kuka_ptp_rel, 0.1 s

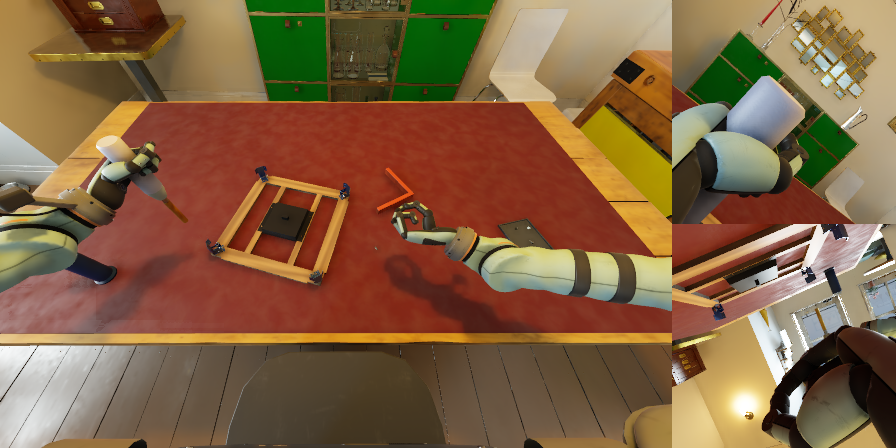R joints 51 82 -75 132 83 31 -147, 458 -140 177, 92 34 21, -27 91 -30, 0, tips 15 35 90, 16 43 91, 5 38 52. L joints -13 86 8 126 75 16 86, 466 285 289, 35 -94 4, -94 -35 -3, 0, tips 30 -55 86, 17 -30 59, 4 -29 59. Torso joints 195. Base. Head 0 46. Camera 167 0 542, 55 0 -84, 0 -100 0

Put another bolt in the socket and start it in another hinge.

R: PTP_REL {A1 0.71, A2 -1.96, A3 1.93, A4 -1.75, A5 3.05, A6 -6.68, A7 6.46}
R: GRIP(0.2)
L: PTP_REL {A1 0.33, A2 -0.07, A3 -0.64, A4 -0.14, A5 -0.23, A6 0.15, A7 -0.06}
SET_torso({t1 1.4})
